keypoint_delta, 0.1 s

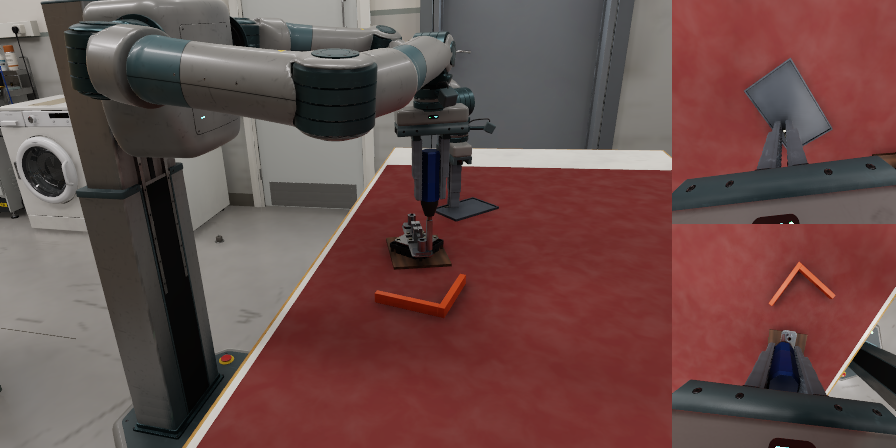R 165 325 933, 0 100 0, -100 0 -2, 34. L 285 468 1258, 0 100 0, 8 0 -100, 9. Base. Camera 488, -2 38 93, 100 6 0

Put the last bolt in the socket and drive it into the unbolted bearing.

R500504500489500499509500499 L500500500500500504501500495 B500500500
